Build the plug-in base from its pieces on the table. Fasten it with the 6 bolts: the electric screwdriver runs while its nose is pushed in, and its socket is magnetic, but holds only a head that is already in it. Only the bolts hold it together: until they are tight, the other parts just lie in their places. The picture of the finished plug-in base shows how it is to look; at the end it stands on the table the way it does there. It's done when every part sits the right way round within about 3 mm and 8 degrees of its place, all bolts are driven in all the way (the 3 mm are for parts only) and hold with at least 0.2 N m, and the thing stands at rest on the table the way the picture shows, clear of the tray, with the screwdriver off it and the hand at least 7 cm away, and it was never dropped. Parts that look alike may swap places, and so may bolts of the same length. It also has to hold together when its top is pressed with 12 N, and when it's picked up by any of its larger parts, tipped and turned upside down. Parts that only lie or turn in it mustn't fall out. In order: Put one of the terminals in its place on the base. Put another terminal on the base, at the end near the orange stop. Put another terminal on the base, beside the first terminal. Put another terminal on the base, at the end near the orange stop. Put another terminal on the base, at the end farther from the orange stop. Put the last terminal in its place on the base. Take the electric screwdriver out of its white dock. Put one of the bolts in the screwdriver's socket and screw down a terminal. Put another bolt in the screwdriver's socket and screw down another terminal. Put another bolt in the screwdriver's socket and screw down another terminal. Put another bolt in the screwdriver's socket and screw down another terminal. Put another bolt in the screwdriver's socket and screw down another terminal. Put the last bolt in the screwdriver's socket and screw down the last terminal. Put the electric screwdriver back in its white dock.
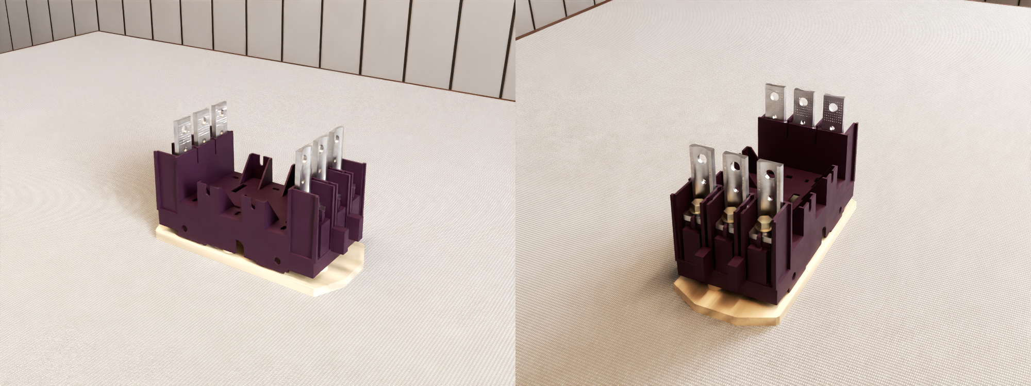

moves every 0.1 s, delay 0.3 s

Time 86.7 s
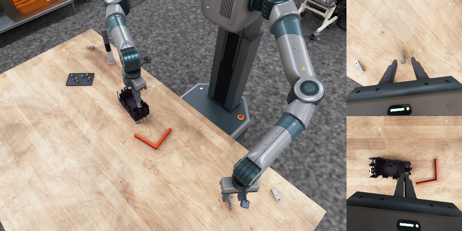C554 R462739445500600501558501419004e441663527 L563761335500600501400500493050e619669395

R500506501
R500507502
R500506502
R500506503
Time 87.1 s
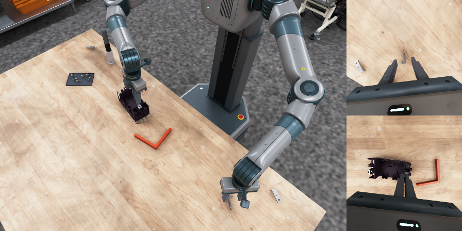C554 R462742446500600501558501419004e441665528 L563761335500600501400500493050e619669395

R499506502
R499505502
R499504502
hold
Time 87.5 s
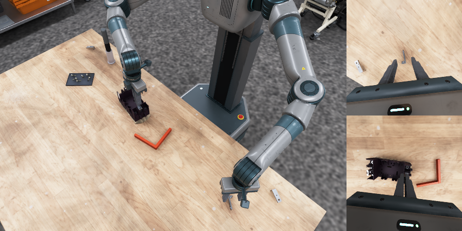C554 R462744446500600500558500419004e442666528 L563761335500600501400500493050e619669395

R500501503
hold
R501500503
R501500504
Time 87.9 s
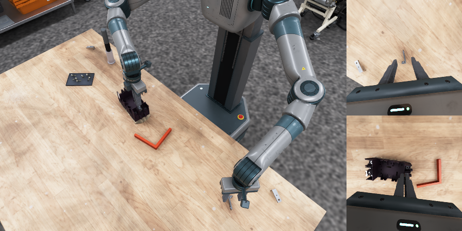C554 R462745445500600500558500419004e442667528 L563761335500600501400500493050e619669395

R500501503
hold
R499503503
R499504502
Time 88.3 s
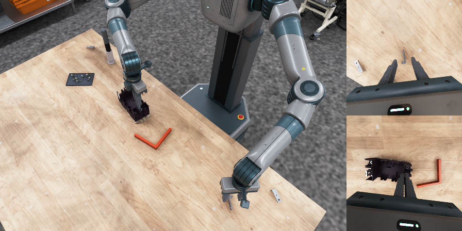C554 R462745446500600500558500419004e442667528 L563761335500600501400500493050e619669395

R499506502
R500505502
R500503501
R500503501500500500500
hold
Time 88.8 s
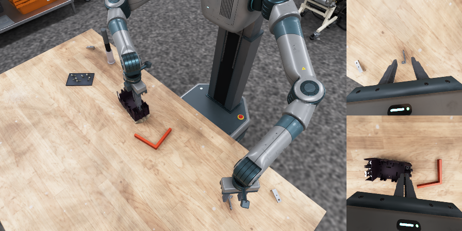C554 R462747446500600500558500419004e442668528 L563761335500600501400500493050e619669395

hold
R500499501
hold
hold
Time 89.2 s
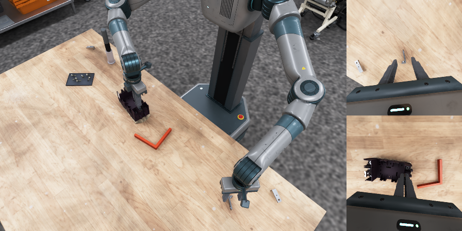C554 R462747446500600500558500419004e442668528 L563761335500600501400500493050e619669395

hold
hold
hold
hold
hold
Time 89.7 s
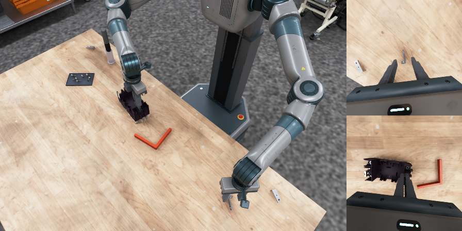C554 R462747446500600501558500419004e442668528 L563761335500600501400500493050e619669395

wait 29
R500499502500500500514
R500499502500500500512 L500500502
L500503501500499500500
R500497502 L500509501
R500494502 L499515501499497500500
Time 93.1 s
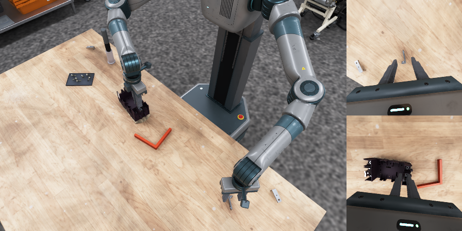C554 R462747446500600501558500419017e442668528 L563761335500600501400500493050e619669395

R500487501 L499519502
R501479501 L499519502
R501474501 L500516502
R501472502 L500512501
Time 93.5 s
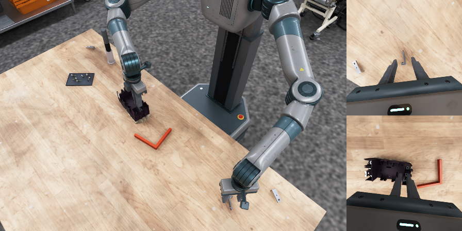C554 R462746446500600501558500419016e442668528 L563764334500600501400500491050e618670396

R501475502 L501508502
R500481502
R500488502 L500501502
hold
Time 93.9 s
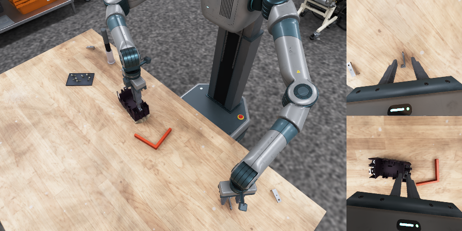C554 R462739446500600500558500419016e441664528 L563770334500600500400500490050e616673396

hold
hold
L500498501500500500460
L500498502500500500460
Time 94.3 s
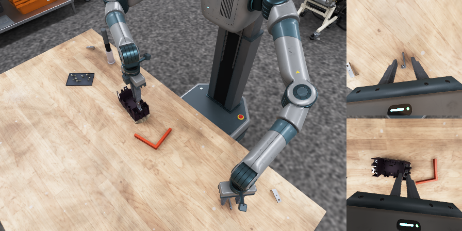C554 R462735446500600501558500419016e441661528 L563771335500600500400500490050e616674396

L500498502500499500463
hold
hold
L500498501500500500500
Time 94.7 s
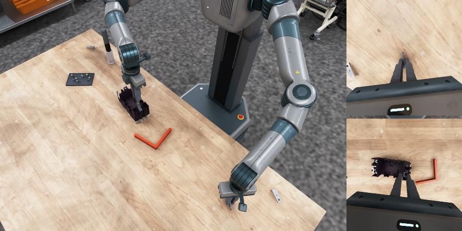C554 R462735446500600501558500419016e441661528 L563771335500600500400500490004e615674396

hold
hold
hold
hold
hold
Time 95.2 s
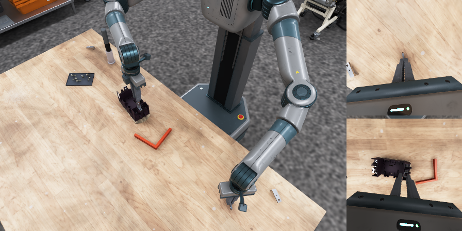C554 R462735446500600501558500419016e441661528 L563771335500600500401500490004e615674396

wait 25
R501498502500499500520
R502497503499497500500 L500494502
R503494504497494500500 L500488502
R504489506494489501500 L500476503500499500500
R506483509490482502500 L497465506501497500500
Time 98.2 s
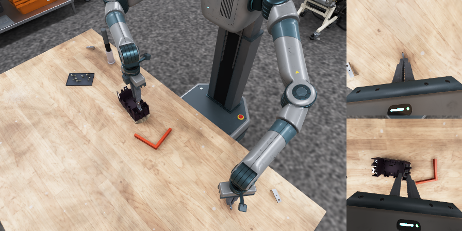C554 R462735446500600501558500419033e441661528 L563771334500600500401500490004e615674396

R510477514487474503500 L490461515504489499500
R513471517484468504500 L481462527507480498500e491484496
R516467519482464505500 L472470537510472497500
R518465519481462506500 L468476543511468497500
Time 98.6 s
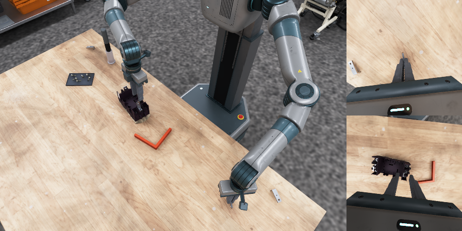C554 R463733447500600496566497425036e438660531 L562766335500600500401500489004e617672396

R518465519481462508500 L467482546512466496500
R518465519481462510500 L466484546512465496500
R517468517482465511500 L466485546513464495500
R516474514483469510500 L464485546513464493500e474500501
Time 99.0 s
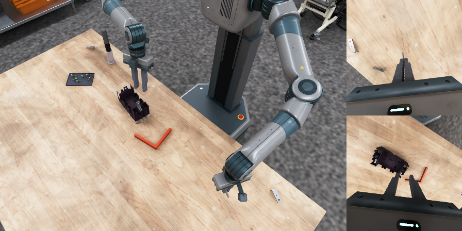C554 R468723452499597477589490455036e431657544 L555756344501600509407504465004e616667395

R512490506487477508500 L464486546513465492500
R508505498492485505500 L464486546513465490500
R505514493 L465486545513466490500
R502514492 L465485545513466489500
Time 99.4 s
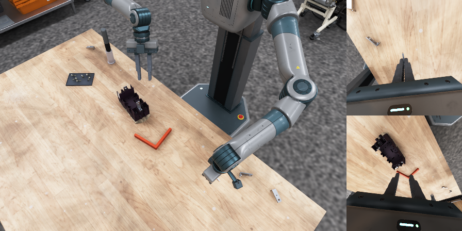C554 R473713457501591458600496494036e426655557 L545751358500598522427515433004e611668395

R501509495 L466484545513466488500
L467484546513467486500e473501504
L467483546513467485500
L466483546513468484500
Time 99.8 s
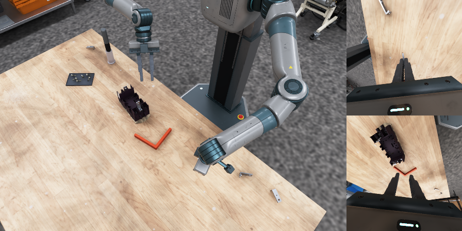C554 R475716455503588452600500507036e426658558 L533747371499594535458532415004e604668395

L465484545513468483500
L466484545513469482500
L466485545513470481500
L465484546513471480500e468503508
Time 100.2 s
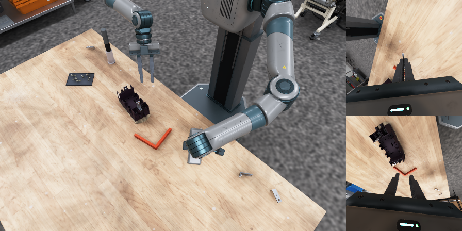C554 R475717455503588452600500507036e426658558 L523742385498588547496547412004e597668396

L465485546513471479500
L465485547513472478500
L465484546514472477500
L465484546514473476500e466504512
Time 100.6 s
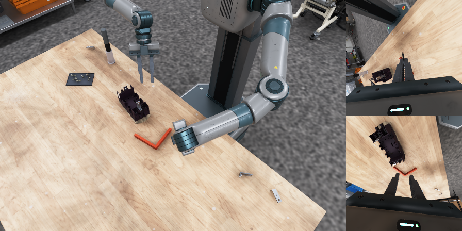C554 R475717455503588452600500507036e426658558 L512738399498581559534556424004e589669398

L465484545514474475500
L464484546513475475500
L465485545513476474500
L466484545513477473500
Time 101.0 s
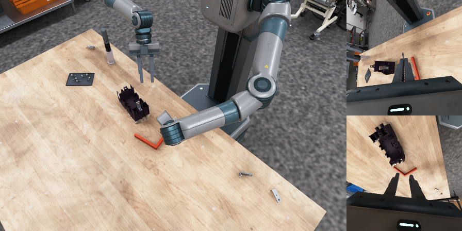C554 R475717455503588452600500507036e426658558 L501734413497572569567552448004e580671400

L467484544514478473500e466504517
L467484544514478472500
L469486542513480474500
L472489539511483477500
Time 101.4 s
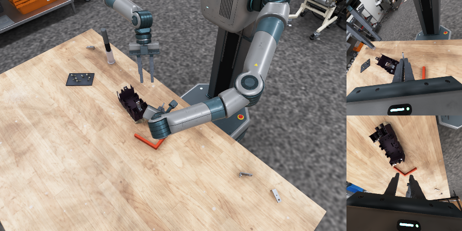C554 R475717455503588452600500507036e426658558 L489729427497563578590535475004e570672404

L480496536508488484500
L487502533505492490500
L494506527
L498506521
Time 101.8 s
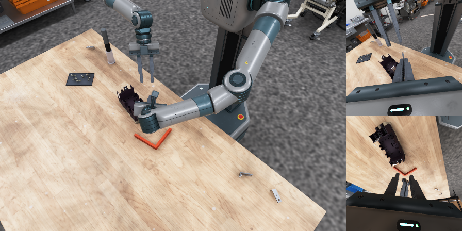C554 R475717455503588452600500507036e426658558 L479725440495552585600509500004e562673409

L500504512
hold
L500500503
hold
